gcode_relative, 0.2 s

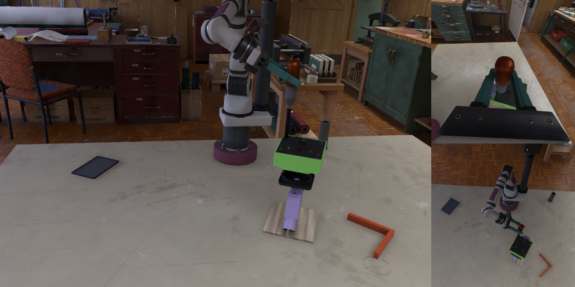R 410 64 413, 21 86 -47, 97 -24 1, 34. Camera 1390 -289 674, -91 14 -40, 14 99 3

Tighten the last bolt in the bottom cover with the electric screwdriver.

G91 G1 X0.2 Y0.4 Z-0.2 A0.0 B0.0 C0.0 S0.3
